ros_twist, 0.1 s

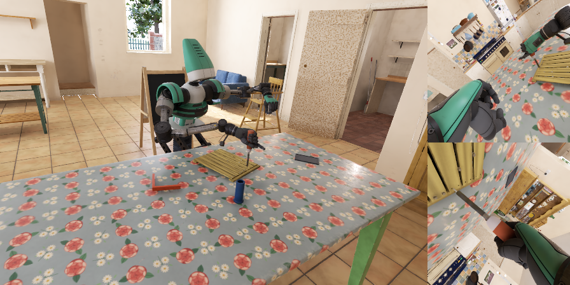R 707 -131 940, 93 -34 -12, 31 93 -20, 0, tips 33 78 94, 29 110 121, 6 34 71, -9 30 66, -21 28 65. L 552 240 1008, 22 -14 -97, -79 55 -26, 3, tips 18 -34 107, 18 -60 108, 6 -43 74, -10 -40 66, -21 -39 59. Base. Camera 1310 -1151 1424, -61 69 -38, 73 68 6

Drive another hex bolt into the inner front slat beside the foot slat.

right_twist: {linear: {x: 0.014, y: -0.003, z: -0.010}, angular: {x: 0.00, y: 0.00, z: 0.00}}
right_gripper: {position: 0.000}
right_thumb: {thumb_x: 0.000, thumb_y: 0.000, thumb_z: 0.000}
right_index: {index_x: 0.000, index_y: 0.000, index_z: 0.000}
right_middle: {middle_x: 0.000, middle_y: 0.000, middle_z: 0.000}
right_ring: {ring_x: 0.000, ring_y: 0.000, ring_z: 0.000}
right_little: {little_x: 0.000, little_y: 0.000, little_z: 0.000}
left_twist: {linear: {x: 0.000, y: 0.000, z: 0.000}, angular: {x: 0.00, y: 0.00, z: 0.00}}
left_gripper: {position: 0.003}
left_thumb: {thumb_x: 0.000, thumb_y: 0.000, thumb_z: 0.000}
left_index: {index_x: 0.000, index_y: 0.000, index_z: 0.000}
left_middle: {middle_x: 0.000, middle_y: 0.000, middle_z: 0.000}
left_ring: {ring_x: 0.000, ring_y: 0.000, ring_z: 0.000}
left_little: {little_x: 0.000, little_y: 0.000, little_z: 0.000}
cmd_vel: {linear: {x: 0.000, y: 0.000}, angular: {z: 0.00}}
